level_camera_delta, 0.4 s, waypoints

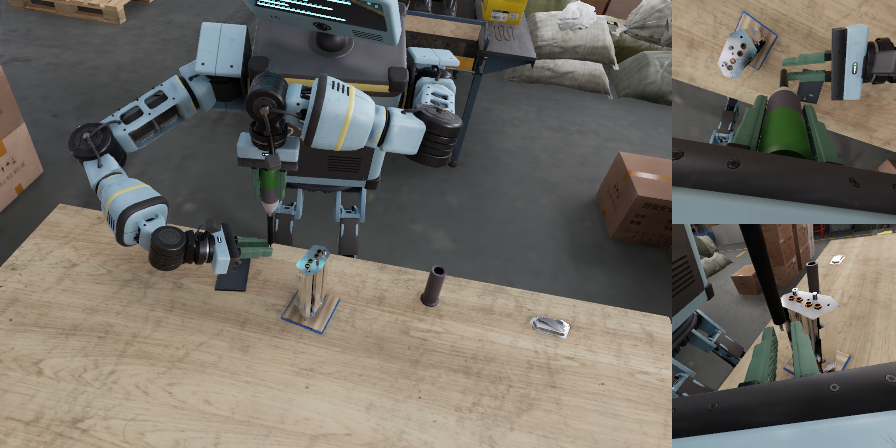R -94 802 787, 91 25 32, 33 0 -94, 16. L -83 645 792, 0 100 0, -100 0 4, 36. Base. Camera 1007, 5 67 74, 100 -8 0

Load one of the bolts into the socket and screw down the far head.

R455510485 L501498500500500500491
